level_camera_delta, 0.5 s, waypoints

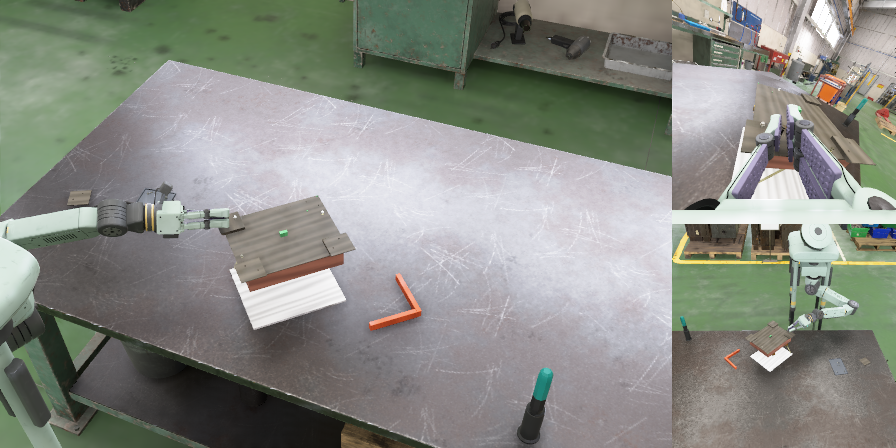R -283 1221 1315, 98 14 15, 19 -35 -92, 6. Base. Camera 1448, -1 69 73, 100 1 0

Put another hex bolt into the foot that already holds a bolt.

R500507500500500500494 B500500500
